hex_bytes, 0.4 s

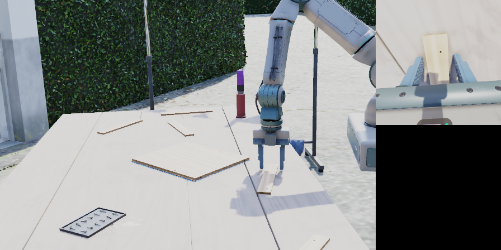R 241 556 1596, 0 100 0, 97 0 -25, 52. Base. Camera 574, -1 25 97, 100 4 0

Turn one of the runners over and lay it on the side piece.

6C17F184B800800800870800800800
